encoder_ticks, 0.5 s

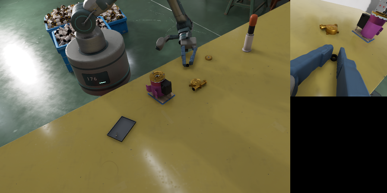R joints -99 57 103 -69 73 -19, 172 507 26, 92 -7 -39, -9 -100 -2, 15. Torso joints 109. Base. Camera 1142 394 781, -70 -10 -71, -1 99 -13
920,2696,3217,1260,2882,1828,15,109,0,0,2048

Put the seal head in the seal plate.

987,2570,3334,1246,2881,1819,12,109,0,0,2048
